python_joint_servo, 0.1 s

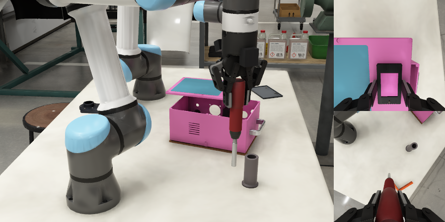R joints -29 -18 106 88 90 31, 439 -481 343, 0 0 -100, 87 49 0, 37. L joints 30 6 107 114 90 106, 440 52 192, 2 -1 -100, 97 -23 2, 48. Camera 427 -1422 690, -14 91 -38, 99 15 -2
right.servo_j([-0.510, -0.314, 1.844, 1.529, 1.575, 0.544])
right.gripper.move(0.037)
left.servo_j([0.516, 0.113, 1.864, 1.995, 1.577, 1.851])
left.gripper.move(0.048)

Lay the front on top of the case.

right.servo_j([-0.513, -0.313, 1.841, 1.524, 1.570, 0.541])
right.gripper.move(0.027)
left.servo_j([0.593, 0.139, 1.848, 2.000, 1.570, 1.902])
left.gripper.move(0.034)
